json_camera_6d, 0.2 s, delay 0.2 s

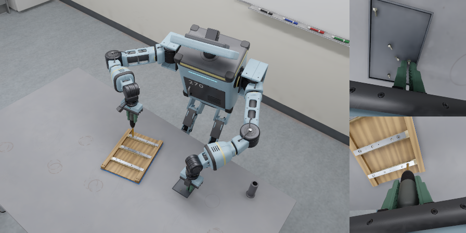R -236 15 1791, -6 71 70, -88 -37 29, 31. L 78 375 1680, -7 71 70, 82 44 -37, 7. Base. Camera 2212, 7 -71 -70
{"right": {"position": [-0.236, 0.015, 1.791], "rotation": [-0.466, 0.600, -0.650, -0.882, -0.369, 0.292], "gripper": 0.031}, "left": {"position": [0.078, 0.375, 1.680], "rotation": [0.571, -0.548, 0.612, 0.818, 0.441, -0.368], "gripper": 0.007}, "base": [0.000, 0.000, 0.000]}

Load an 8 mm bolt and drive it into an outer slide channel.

{"right": {"position": [-0.236, 0.018, 1.795], "rotation": [-0.466, 0.599, -0.651, -0.883, -0.367, 0.293], "gripper": 0.000}, "left": {"position": [0.077, 0.375, 1.679], "rotation": [0.571, -0.548, 0.612, 0.818, 0.441, -0.368], "gripper": 0.009}, "base": [0.000, 0.000, 0.000]}
